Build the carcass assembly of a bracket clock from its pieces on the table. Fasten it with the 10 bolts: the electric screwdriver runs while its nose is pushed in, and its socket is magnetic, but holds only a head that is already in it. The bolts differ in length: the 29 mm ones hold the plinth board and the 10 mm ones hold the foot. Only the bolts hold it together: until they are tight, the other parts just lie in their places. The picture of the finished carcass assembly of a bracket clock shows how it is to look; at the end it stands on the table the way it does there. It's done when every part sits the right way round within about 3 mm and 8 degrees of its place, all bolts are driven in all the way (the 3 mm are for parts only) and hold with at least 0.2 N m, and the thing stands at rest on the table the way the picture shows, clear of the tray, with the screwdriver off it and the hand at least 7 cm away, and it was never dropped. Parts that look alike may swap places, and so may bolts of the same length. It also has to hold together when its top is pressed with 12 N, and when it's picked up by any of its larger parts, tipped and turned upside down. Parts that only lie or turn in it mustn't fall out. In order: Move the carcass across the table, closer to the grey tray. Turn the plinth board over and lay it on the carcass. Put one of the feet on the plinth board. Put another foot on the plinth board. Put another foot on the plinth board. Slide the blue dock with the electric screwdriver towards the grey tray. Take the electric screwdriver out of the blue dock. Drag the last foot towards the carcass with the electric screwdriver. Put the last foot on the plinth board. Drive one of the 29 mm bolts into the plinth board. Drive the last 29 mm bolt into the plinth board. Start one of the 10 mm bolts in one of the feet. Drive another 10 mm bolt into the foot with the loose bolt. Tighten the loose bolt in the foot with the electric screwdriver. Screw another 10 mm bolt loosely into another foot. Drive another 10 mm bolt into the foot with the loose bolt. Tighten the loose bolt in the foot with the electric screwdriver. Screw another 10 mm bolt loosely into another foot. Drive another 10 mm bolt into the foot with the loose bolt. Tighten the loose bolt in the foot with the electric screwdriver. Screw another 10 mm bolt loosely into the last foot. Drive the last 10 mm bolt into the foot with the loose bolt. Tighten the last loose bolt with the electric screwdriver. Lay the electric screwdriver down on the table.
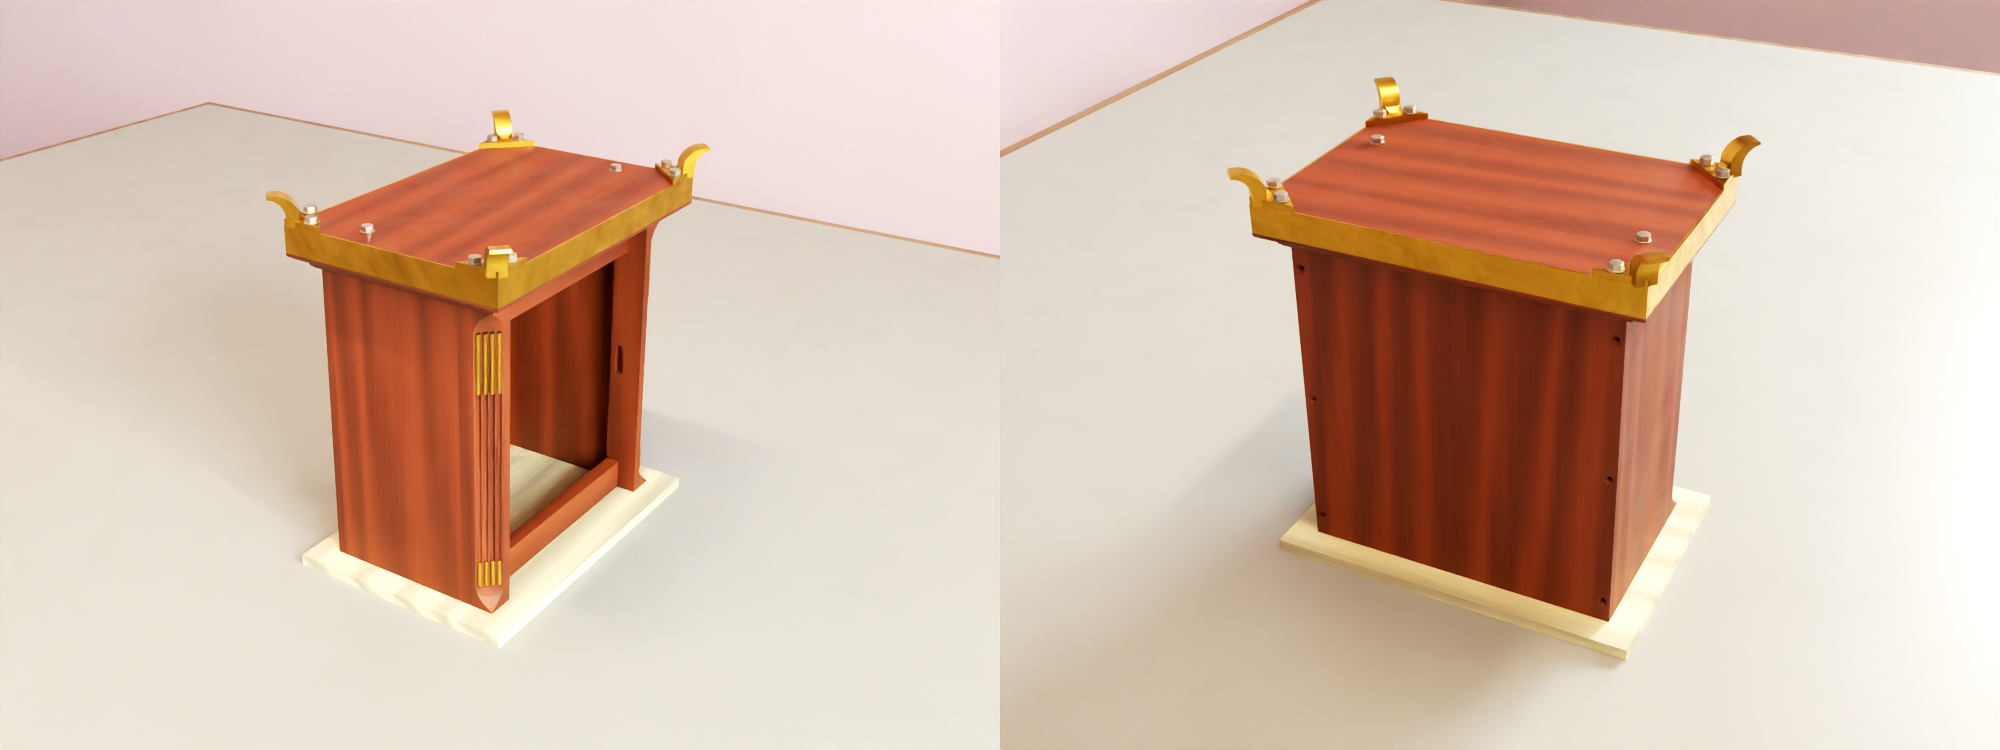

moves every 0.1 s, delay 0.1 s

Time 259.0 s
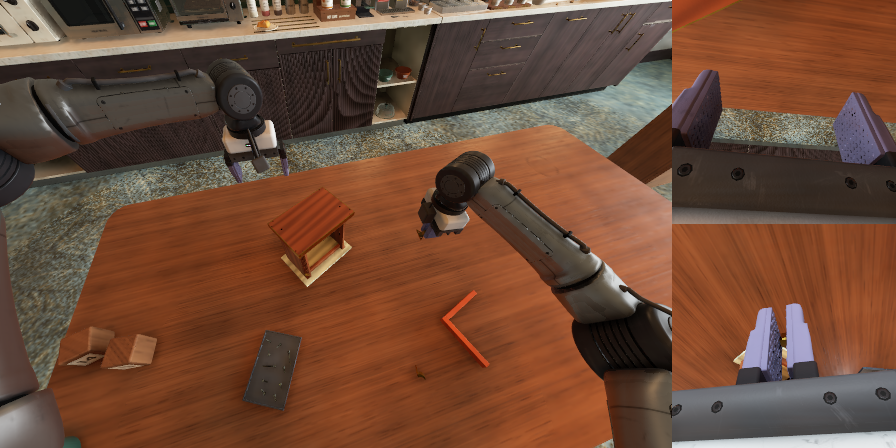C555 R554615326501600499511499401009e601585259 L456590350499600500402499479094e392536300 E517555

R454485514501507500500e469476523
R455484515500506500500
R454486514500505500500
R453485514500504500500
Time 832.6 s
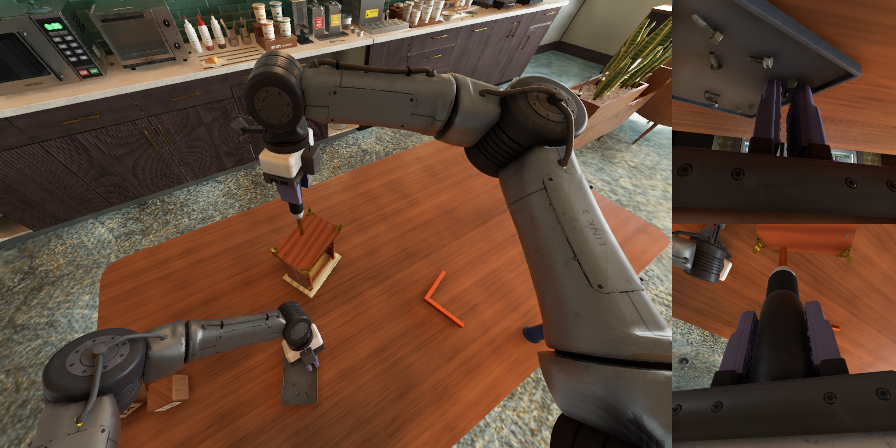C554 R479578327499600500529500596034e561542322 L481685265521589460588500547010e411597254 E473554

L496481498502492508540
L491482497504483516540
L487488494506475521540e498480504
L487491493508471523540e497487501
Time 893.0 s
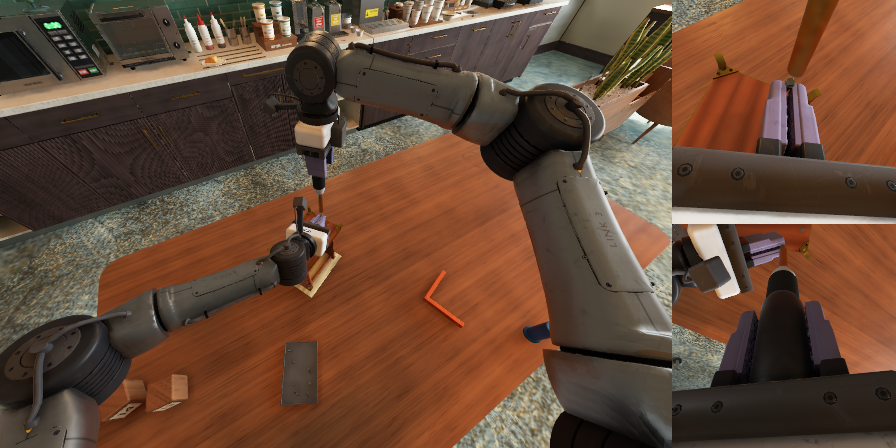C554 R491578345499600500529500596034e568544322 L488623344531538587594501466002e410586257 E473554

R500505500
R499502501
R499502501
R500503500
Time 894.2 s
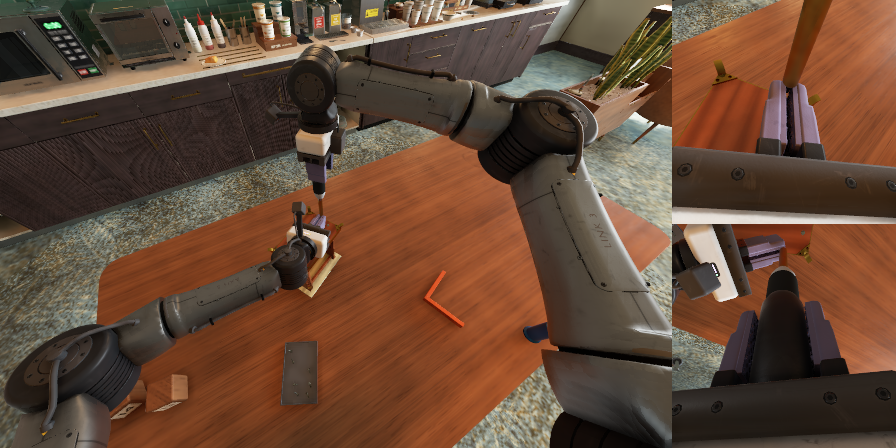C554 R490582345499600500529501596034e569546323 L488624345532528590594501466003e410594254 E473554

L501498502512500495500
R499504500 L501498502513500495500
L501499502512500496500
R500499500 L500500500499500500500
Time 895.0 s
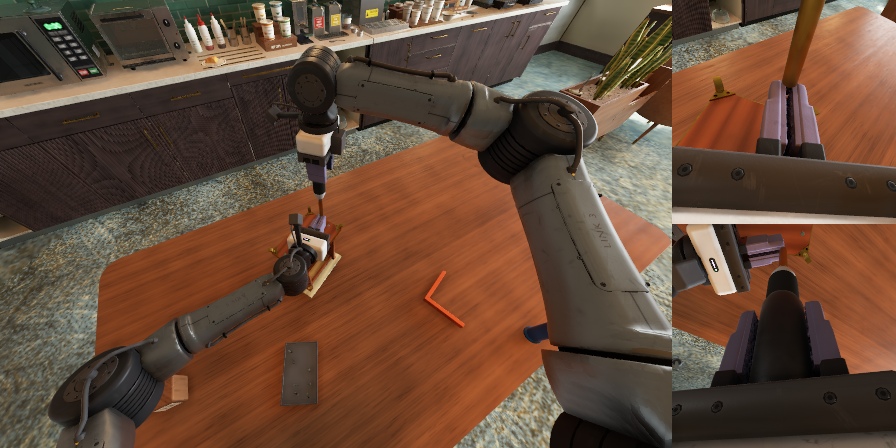C554 R490582345499600500529501596034e569547323 L489624346534512593594500466003e412608249 E473554

L500499500
L499498501501500500500
hold
L500499500
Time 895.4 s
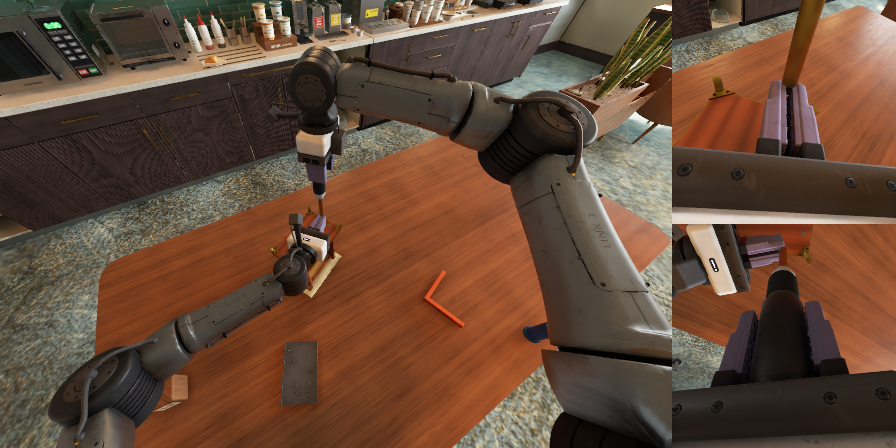C554 R490582345499600500529501596034e569547323 L489624346534512593594500466003e412608250 E473554

hold
hold
hold
hold
L500499500502500499500
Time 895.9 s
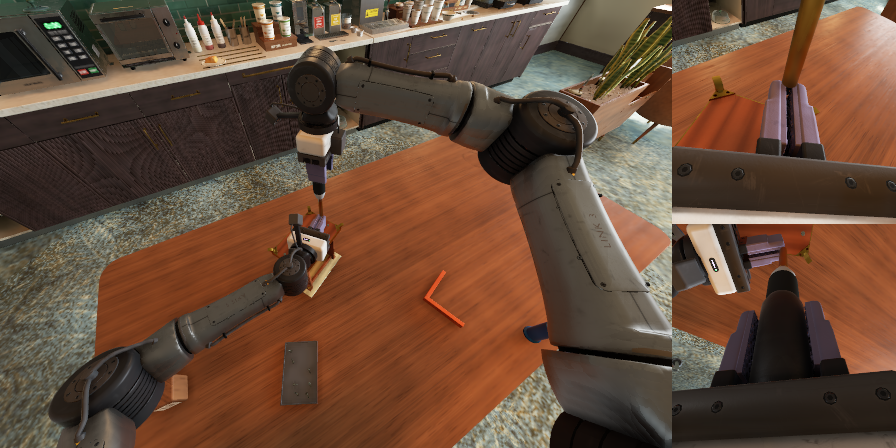C554 R490582345498600500529501596034e569547323 L489624346534511593594500466003e411608249 E473554

L500498501505500498500
R500501499 L500498501507500498500
hold
L500498500
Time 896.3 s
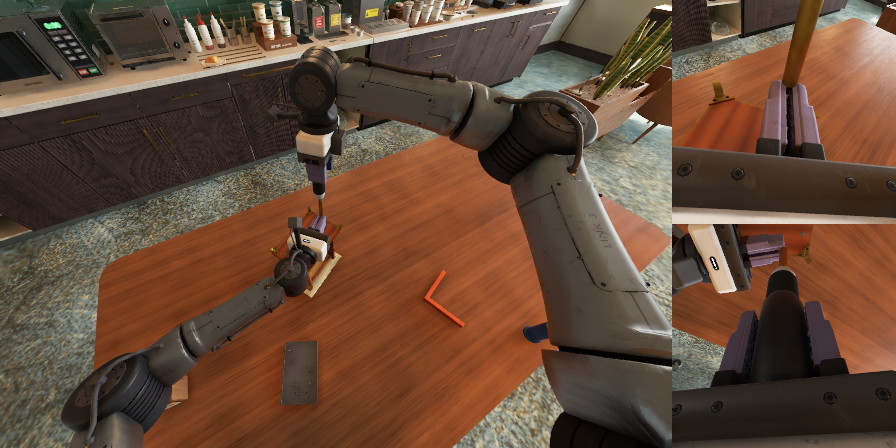C554 R490582345498600500529500596034e569547323 L489624346534505594594500466003e413612248 E473554

R500500500
hold
hold
hold
hold
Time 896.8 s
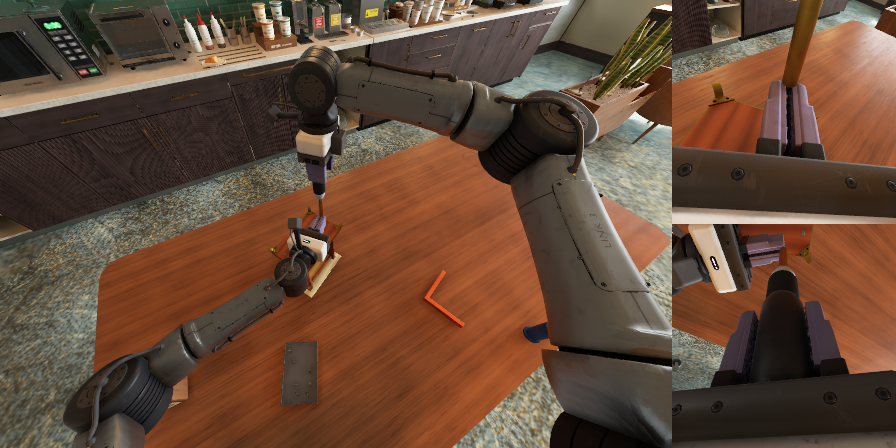C554 R490582344498600500529500596034e569546323 L489623346534505594594500466003e413613247 E473554

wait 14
L500499500501500500517
hold
hold
hold
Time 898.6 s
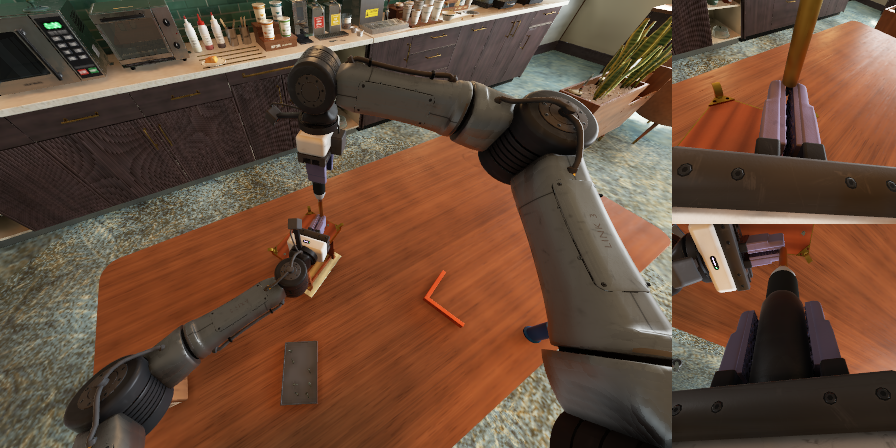C554 R491582344498600500529500596034e569546323 L489623346534504594594501466008e413613247 E473554

L501499500500500500500
hold
L500501499500500500540
R502499501 L497501492499500500540
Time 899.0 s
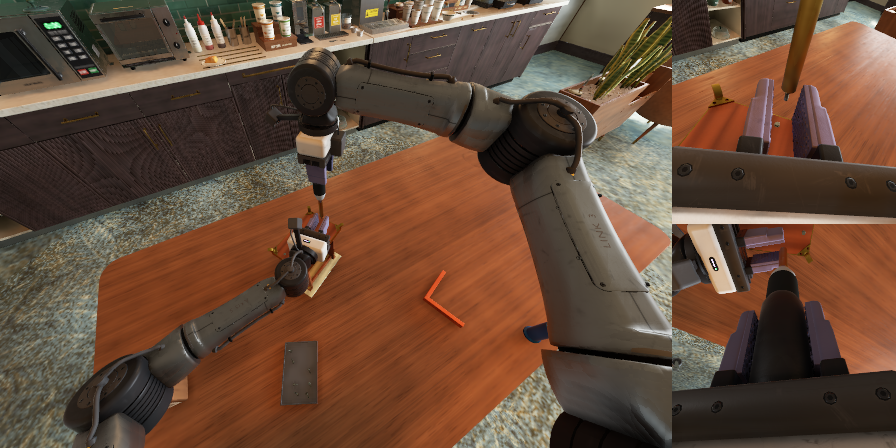C554 R491583344499600500529500596034e569547323 L489623346534504594594501466024e413613247 E473554

R505502502 L495502485496500501540
R512510503 L499508492487500505540
R518518504 L507515505477500508540
R524524507 L511518515474500509539
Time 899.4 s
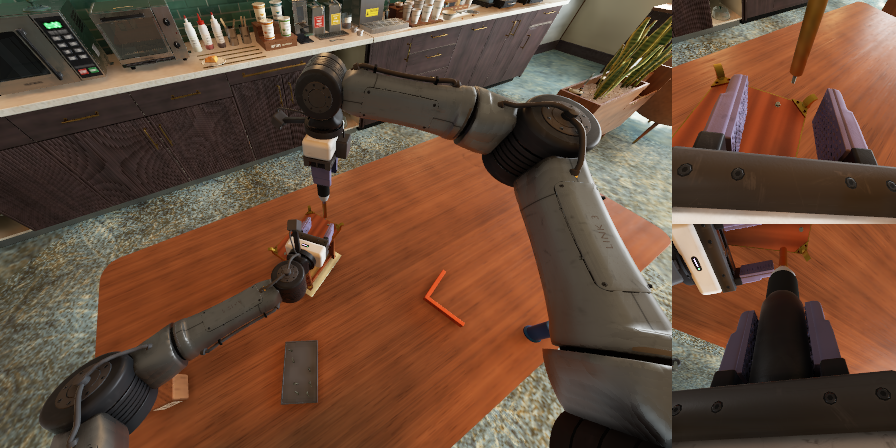C554 R494586345499600500529501596034e571548323 L488625342534517593594501466060e409608248 E473554

R524526507 L511520516476500509500
R517524504 L506519509484500506500
R508520501 L502516503
R501512499 L499513500
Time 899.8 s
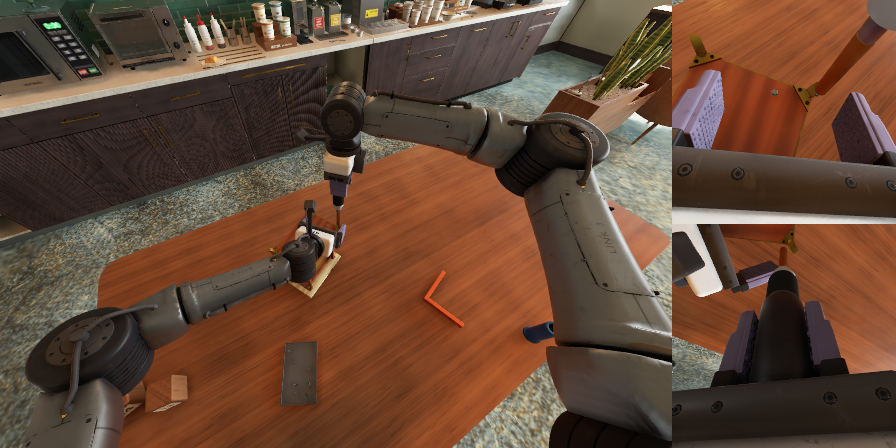C554 R502596347499600500529500596034e580554323 L492633347530545584594501466094e416588260 E473554

L500510499
R500499501 L500505500
hold
hold
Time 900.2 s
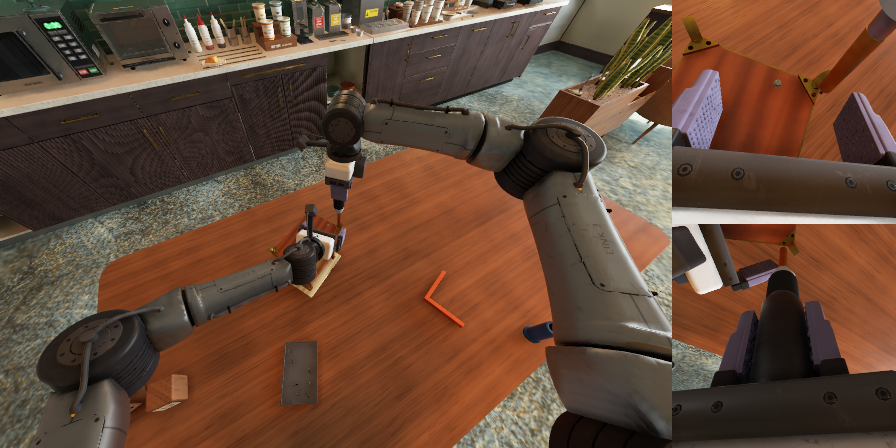C554 R502599347499600500529500596034e581556323 L492637347530546584594501466094e417591260 E473554

hold
hold
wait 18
R499503501
R498507502
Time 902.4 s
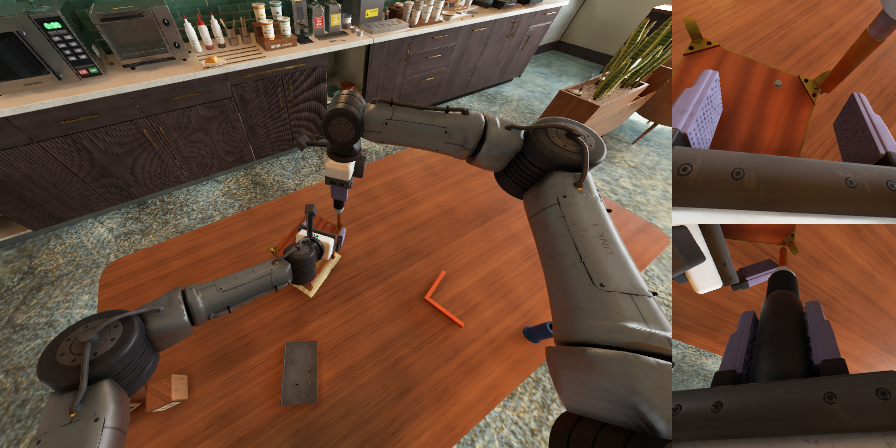C554 R502599347499600500529500596034e581556323 L492637347530546584594501466094e417591260 E473554

R498507501e498499500
R498503500
R499501500
R500501501
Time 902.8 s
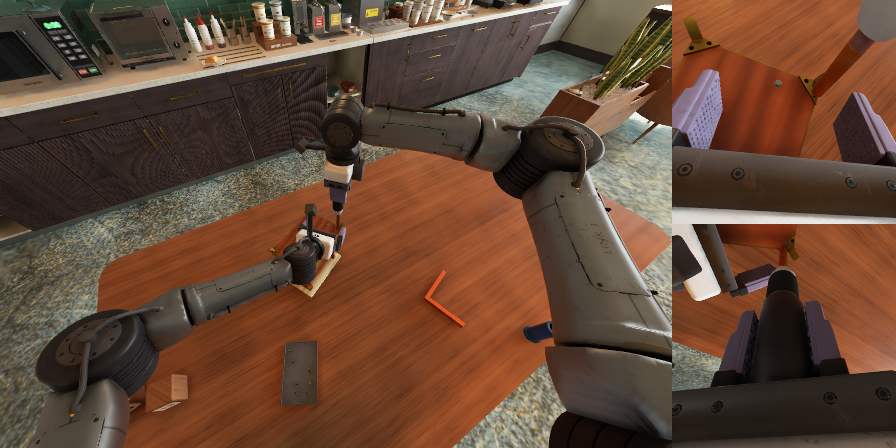C554 R502601347499600500529500596034e580556323 L492636347530546584594501466094e417590260 E473554

R500502501
R500502500
R500501500
hold
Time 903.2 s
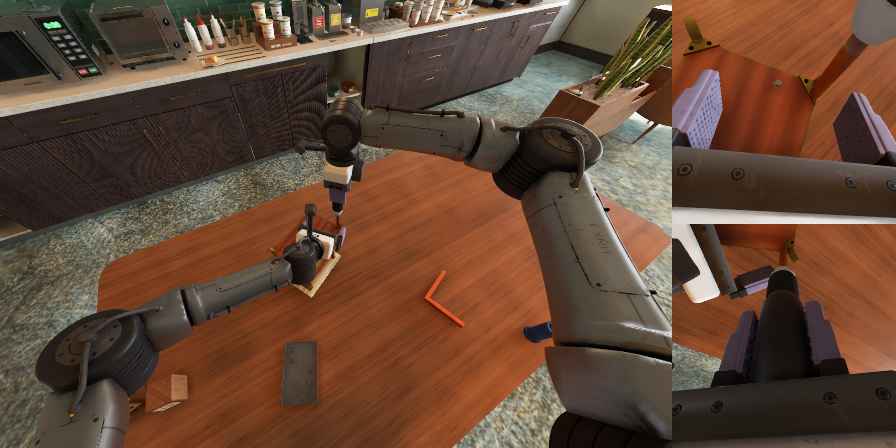C554 R501602348499600500529500596034e580556323 L492636347530546584594501466094e417591260 E473554

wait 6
R501501499
R501500499
R501500500
hold
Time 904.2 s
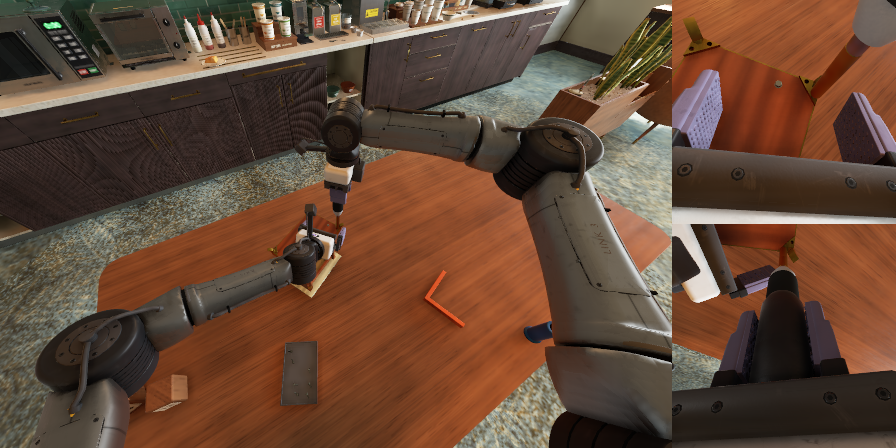C554 R502602347498600500529500596034e580556323 L492636347530546584594501466094e417591260 E473554

R500499502
R499499502
R498499501
R498499500
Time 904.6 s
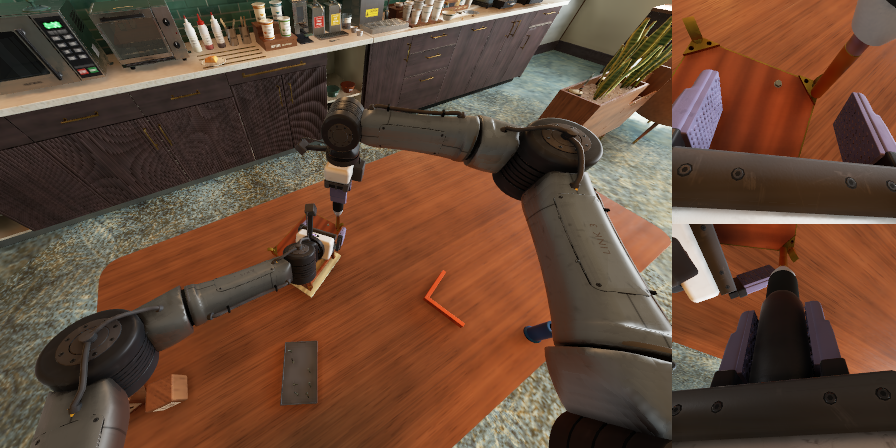C554 R502602348499600499529501596034e580556323 L492636347530546584594501466094e417590260 E473554

R499499499
R499499499
R500499499
R501499499
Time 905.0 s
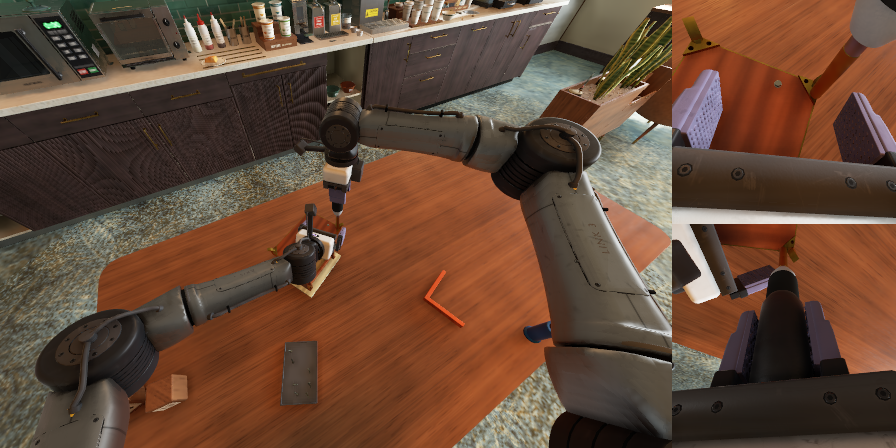C554 R501602348499600500529500596034e579556323 L492636347530546584594501466094e417590260 E473554

hold
R501499500
hold
hold
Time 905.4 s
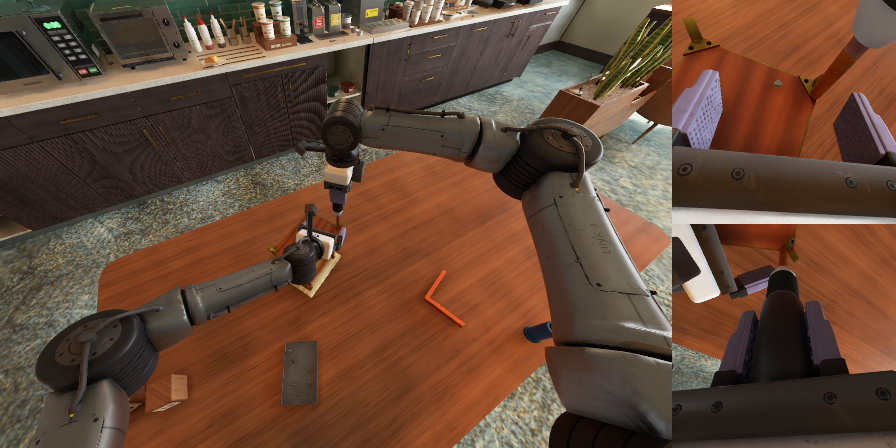C554 R502602347499600500529500596034e580556323 L492636347530546584594501466094e417590260 E473554

hold
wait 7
R500500500
R500502500
R499503500
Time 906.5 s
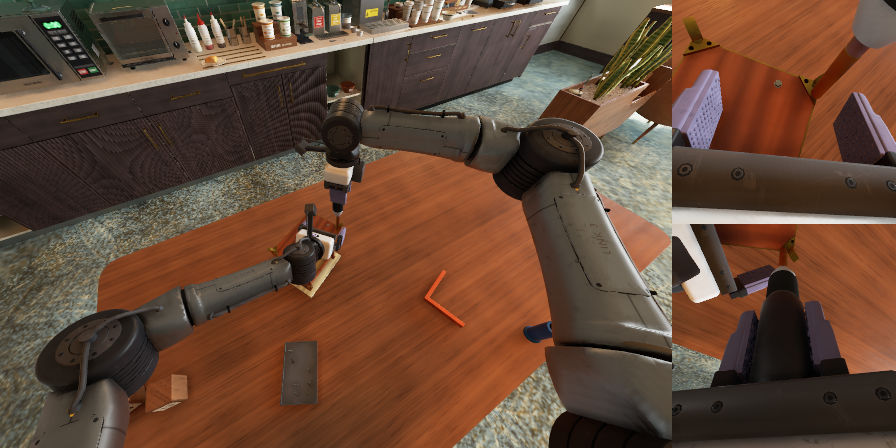C554 R502602347499600500529500596034e580556323 L492636347530546584594501466094e417591260 E473554

R499505500
hold
R500504500500500500500
R500503500
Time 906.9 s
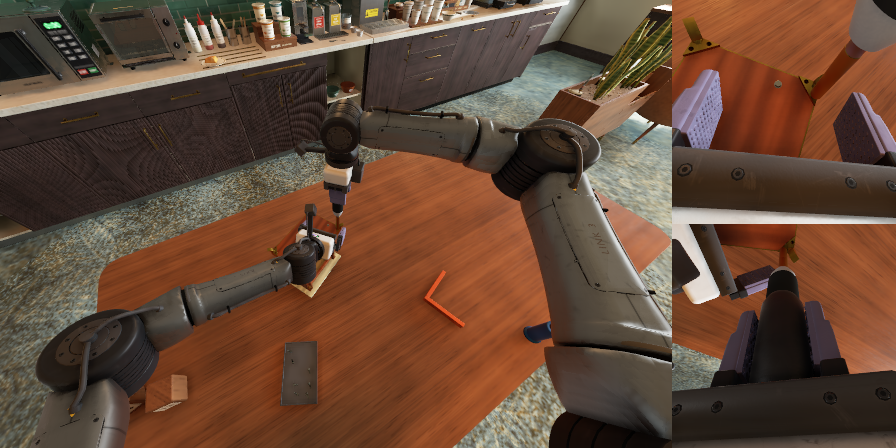C554 R501602347499600500529500596034e580557323 L492636347530546584594501466094e417591260 E473554

hold
hold
hold
hold
